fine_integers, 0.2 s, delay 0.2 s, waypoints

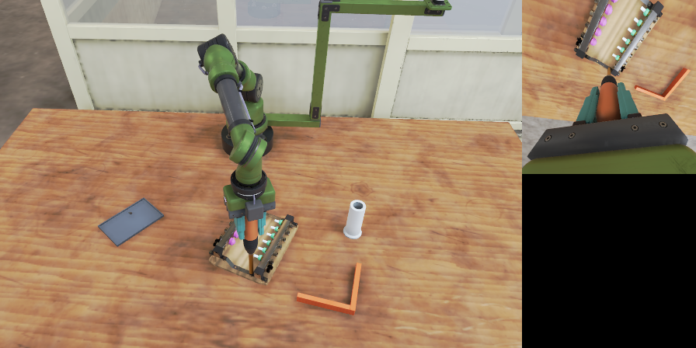R 517 51 179, 0 0 -100, -34 94 0, 32. Camera 1109 109 884, -74 -4 -68, -6 100 0
51750,5052,17875,5475,-30884,46,3196

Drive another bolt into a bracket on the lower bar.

51850,5054,17363,5553,-30951,129,1482
